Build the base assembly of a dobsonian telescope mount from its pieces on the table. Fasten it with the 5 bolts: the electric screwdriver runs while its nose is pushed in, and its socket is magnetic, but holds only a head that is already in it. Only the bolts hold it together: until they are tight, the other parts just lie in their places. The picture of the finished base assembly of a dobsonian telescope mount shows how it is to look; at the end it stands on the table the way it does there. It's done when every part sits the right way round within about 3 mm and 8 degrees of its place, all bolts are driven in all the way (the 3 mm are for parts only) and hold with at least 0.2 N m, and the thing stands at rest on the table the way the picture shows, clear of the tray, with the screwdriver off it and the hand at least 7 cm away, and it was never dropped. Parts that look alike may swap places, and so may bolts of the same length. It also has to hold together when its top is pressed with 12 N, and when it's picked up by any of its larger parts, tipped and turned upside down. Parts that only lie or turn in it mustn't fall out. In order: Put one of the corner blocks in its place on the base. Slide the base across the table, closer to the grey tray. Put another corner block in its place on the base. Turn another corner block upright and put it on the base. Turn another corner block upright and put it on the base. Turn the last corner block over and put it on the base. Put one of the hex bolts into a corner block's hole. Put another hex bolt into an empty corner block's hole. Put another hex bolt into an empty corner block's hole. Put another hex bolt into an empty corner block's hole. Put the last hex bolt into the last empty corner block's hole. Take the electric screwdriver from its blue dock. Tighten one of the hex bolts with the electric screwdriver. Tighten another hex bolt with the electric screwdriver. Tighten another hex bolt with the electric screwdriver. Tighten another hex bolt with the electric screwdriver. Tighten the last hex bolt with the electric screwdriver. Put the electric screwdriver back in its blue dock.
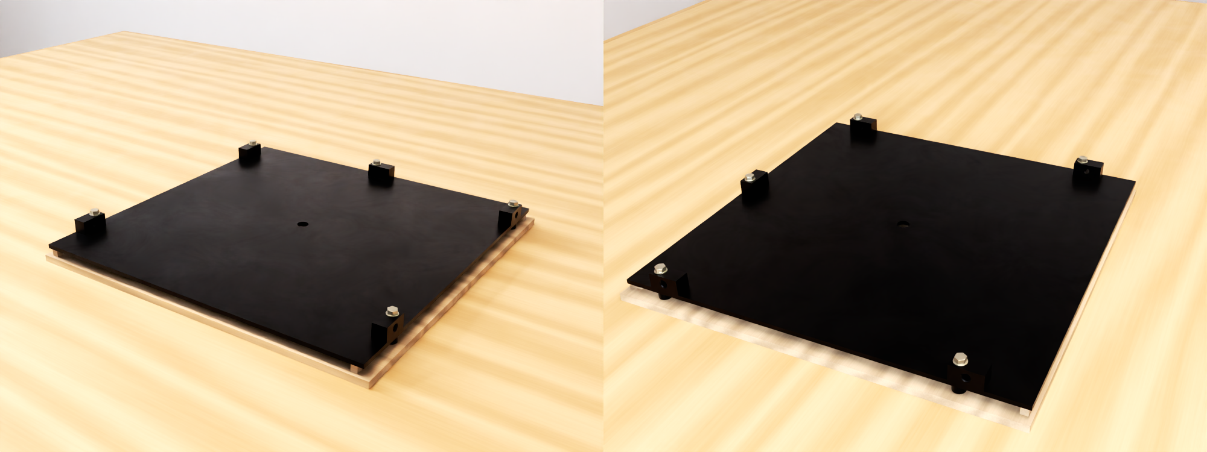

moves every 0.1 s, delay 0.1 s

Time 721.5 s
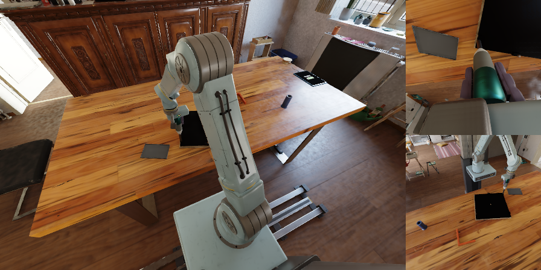C550 R464635383500600501591500541035e500533330

hold
R500504501499501500500
hold
R500505500
hold
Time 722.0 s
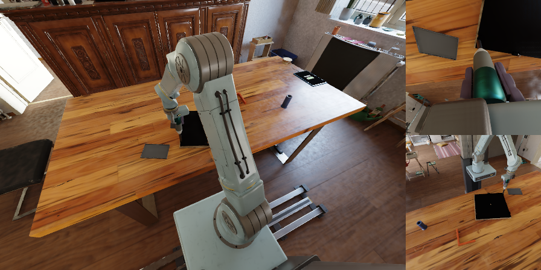C550 R464635383500600501591500541035e500533330

hold
hold
R500504500
hold
R500504500500501500500
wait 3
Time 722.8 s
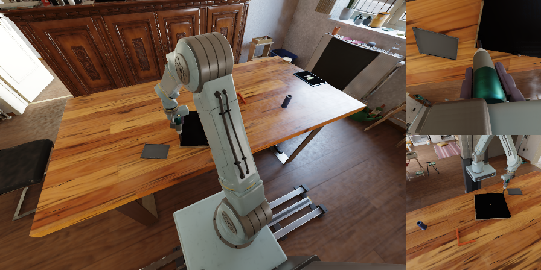C550 R464635383500600501592500540035e500533330

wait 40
R501503500
R501495500
R503486500
R515480498500498500500
R529476496500497500500
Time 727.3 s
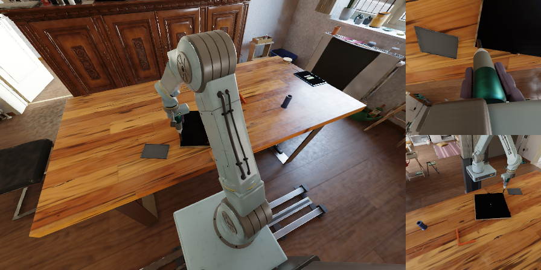C550 R466631383499600501592500540035e501532329

R539480495500496500500
R543485496500495500500
R545489496500495500500
R545492496500495499500
R543496495500495499500
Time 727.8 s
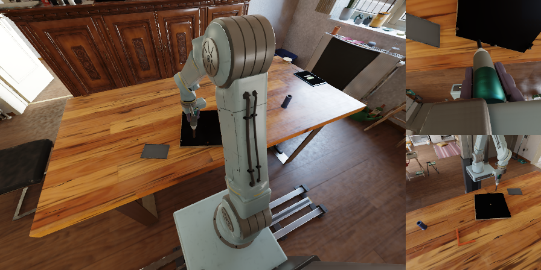C550 R487623380499600501588501548035e514525320

R540500495500496500500
R530503496501497500500
R518506498501498499500
R508504499500499499500
hold
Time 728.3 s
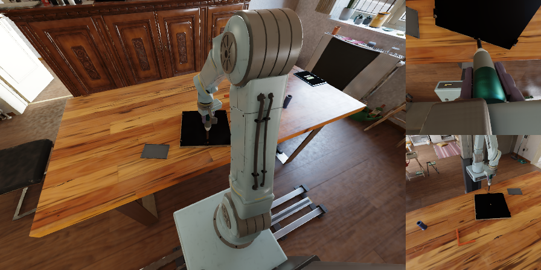C550 R503625378500600501585500553035e521522317

hold
hold
R500500500
hold
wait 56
R500502500
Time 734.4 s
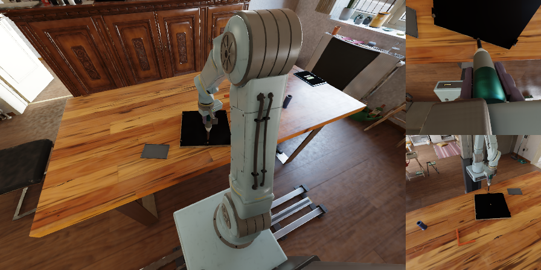C550 R503625378500600501585500553035e521522317

R500506500
R500509499
R501510499
R501508499
R501505500
